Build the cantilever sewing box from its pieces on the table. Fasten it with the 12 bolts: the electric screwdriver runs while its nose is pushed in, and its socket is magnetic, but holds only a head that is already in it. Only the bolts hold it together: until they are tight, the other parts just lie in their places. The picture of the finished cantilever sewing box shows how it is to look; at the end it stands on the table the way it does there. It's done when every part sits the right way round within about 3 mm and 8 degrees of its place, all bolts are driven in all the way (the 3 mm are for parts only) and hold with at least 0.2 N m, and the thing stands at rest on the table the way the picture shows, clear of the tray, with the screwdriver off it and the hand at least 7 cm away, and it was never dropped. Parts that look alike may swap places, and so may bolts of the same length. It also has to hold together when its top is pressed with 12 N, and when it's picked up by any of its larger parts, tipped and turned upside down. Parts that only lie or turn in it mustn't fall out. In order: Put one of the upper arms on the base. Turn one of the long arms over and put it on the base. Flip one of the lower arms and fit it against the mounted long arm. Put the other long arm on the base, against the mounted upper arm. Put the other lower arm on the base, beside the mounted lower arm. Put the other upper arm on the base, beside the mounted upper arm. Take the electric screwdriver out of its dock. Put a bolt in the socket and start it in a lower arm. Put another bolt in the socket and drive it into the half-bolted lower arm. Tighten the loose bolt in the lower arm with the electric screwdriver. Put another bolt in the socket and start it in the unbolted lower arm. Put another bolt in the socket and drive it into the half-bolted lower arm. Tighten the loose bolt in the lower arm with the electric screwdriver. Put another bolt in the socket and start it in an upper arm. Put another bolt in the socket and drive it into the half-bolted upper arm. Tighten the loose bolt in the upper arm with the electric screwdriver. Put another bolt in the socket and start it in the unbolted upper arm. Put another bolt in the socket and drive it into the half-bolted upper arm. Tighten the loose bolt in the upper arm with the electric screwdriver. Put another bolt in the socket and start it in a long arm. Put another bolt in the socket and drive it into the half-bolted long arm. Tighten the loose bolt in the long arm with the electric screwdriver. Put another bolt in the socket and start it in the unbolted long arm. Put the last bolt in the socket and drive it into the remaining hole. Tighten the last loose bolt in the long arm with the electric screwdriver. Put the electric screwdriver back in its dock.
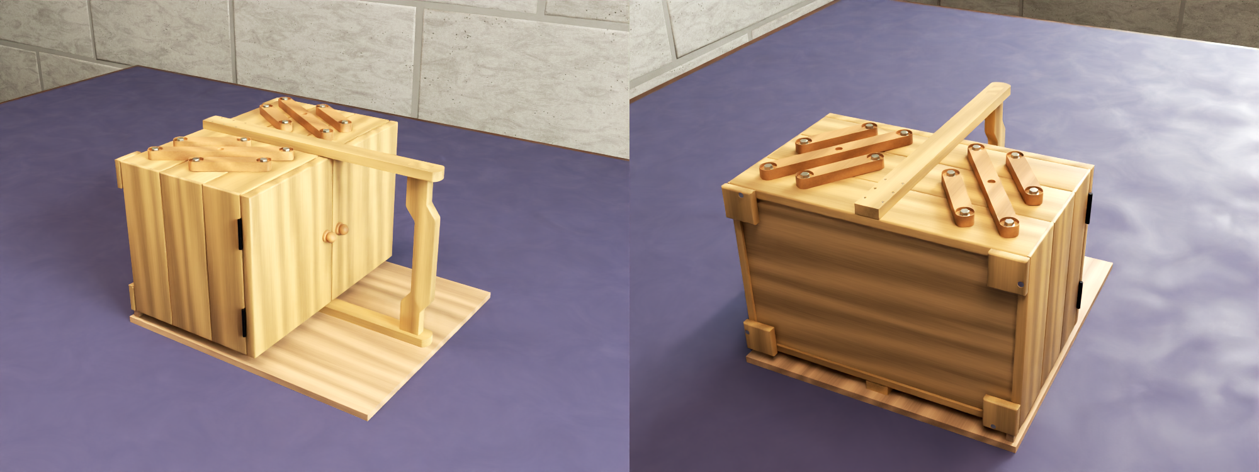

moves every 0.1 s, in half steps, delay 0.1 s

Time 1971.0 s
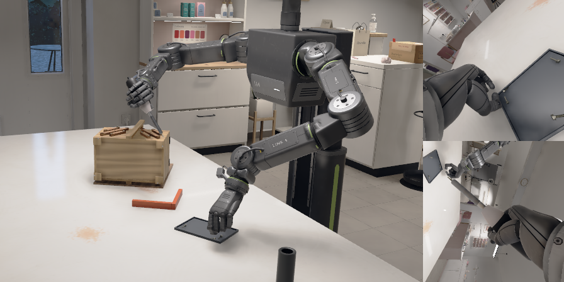C515 R438586660451536421573468440000t513539602i517547604m505528597r489539603l476540591e462558777 L509653577500600500558500582003t514472590i515449592m506464562r491466556l482467550e589572586

R417482581510478543500
R419484580510476543500
R419484580510476543500
R419486577510476540500
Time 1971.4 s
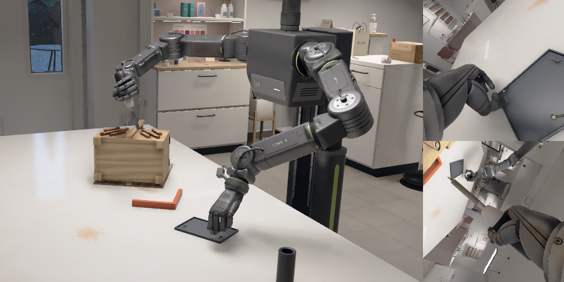C515 R425584673453528416585489449000t513539602i517547604m505528597r489539603l476540591e463551781 L509653577500600500558500582003t514472590i515449592m506464562r491466556l482467550e589572586

R422488574510478540500
R429492567509480536500
R440498556508484531500
R455502543506488524500
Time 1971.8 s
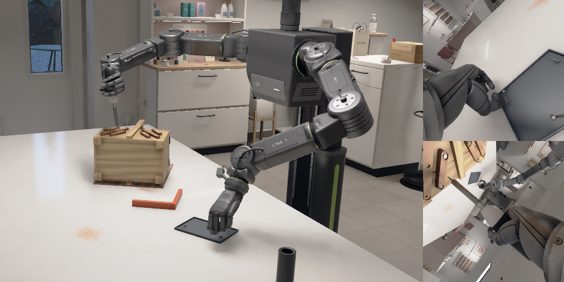C515 R413583683458522412591510460000t513539602i517547604m505528597r489539603l476540591e462549779 L509653577500600500558500582003t514472590i515449592m506464562r491466556l482467550e589572586

R471504527504492516500t499512495
R484504515
hold
hold
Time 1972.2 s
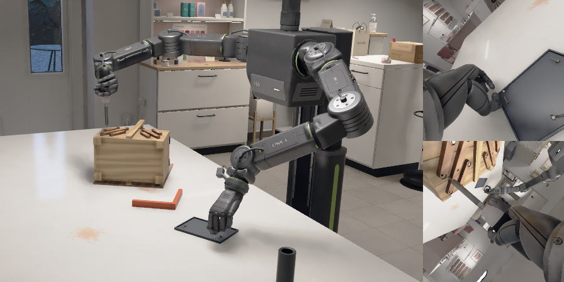C515 R409584687460521411592516463000t513539602i517547604m505528597r489539603l476540591e462550778 L509653577500600500558500582003t514472590i515449592m506464562r491466556l482467550e589572586

hold
hold
hold
hold
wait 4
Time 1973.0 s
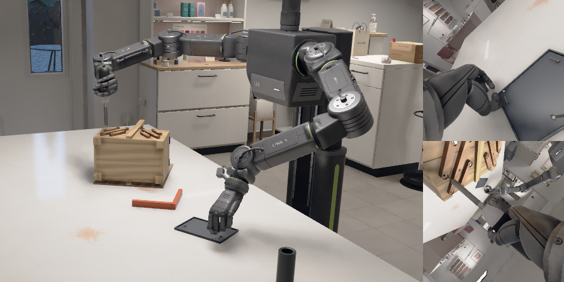C515 R409584687460521411591516463000t513539602i517547604m505528597r489539603l476540591e462550778 L509653577500600500558500582003t514472590i515449592m506464562r491466556l482467550e589572586

hold
hold
hold
hold
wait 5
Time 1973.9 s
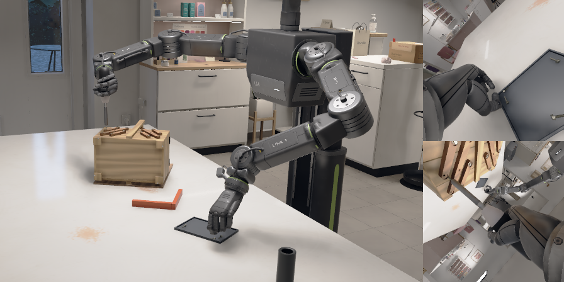C515 R409584687460521411591516463000t513539602i517547604m505528597r489539603l476540591e462550778 L509653577500600500558500582003t514472590i515449592m506464562r491466556l482467550e589572586

hold
hold
hold
hold
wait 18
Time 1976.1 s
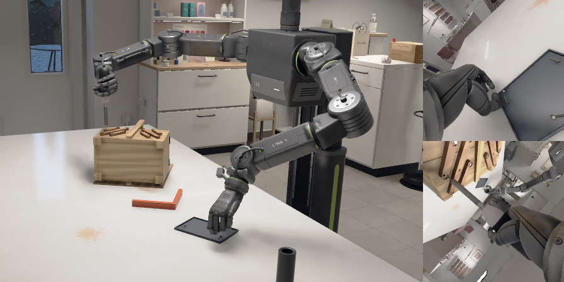C515 R409584687460521411591516463000t513539602i517547604m505528597r489539603l476540591e462550778 L509653577500600500558500582003t514472590i515449592m506464562r491466556l482467550e589572586

hold
hold
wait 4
Rl500499499
hold
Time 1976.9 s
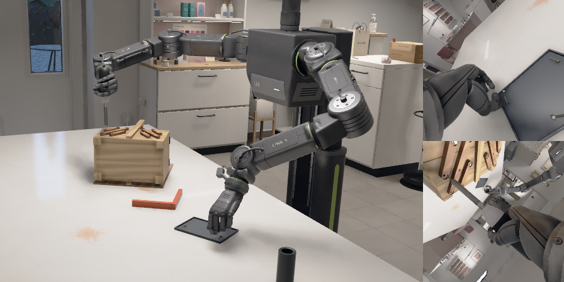C515 R409584687460521411591516463000t513539602i517547604m505528597r489539603l477539591e462550778 L509653577500600500558500582003t514472590i515449592m506464562r491466556l482467550e589572586

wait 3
Rl499499500
R501498501
R498500504
R497500503
hold
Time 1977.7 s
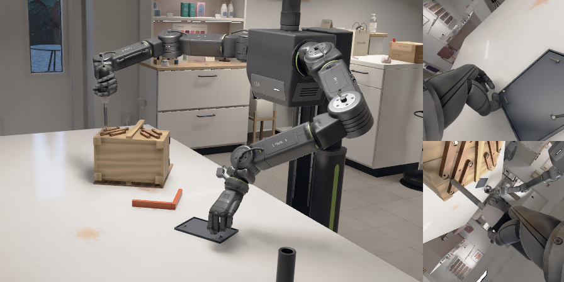C515 R408584687460521411591516463000t513539602i517547604m505528597r489539603l476540591e462550777 L509653577500600500558500582003t514472590i515449592m506464562r491466556l482467550e589572586

R500498503
hold
hold
hold
hold
